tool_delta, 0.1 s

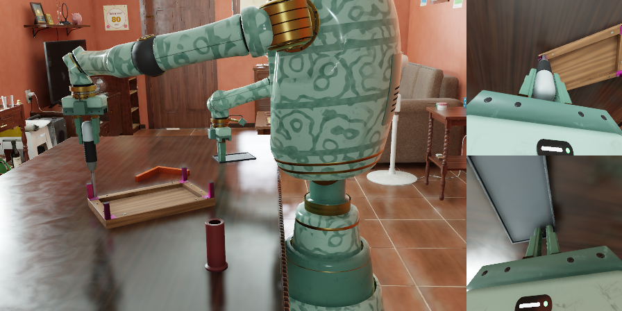R -56 467 1739, 1 100 -1, 33 -1 -94, 11. L -412 287 1306, 0 100 3, 100 0 -7, 32. Base. Camera 483, -1 26 97, 100 3 0

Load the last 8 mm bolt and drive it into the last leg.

R501499500500500500497 L499500506500500500491 B500500500
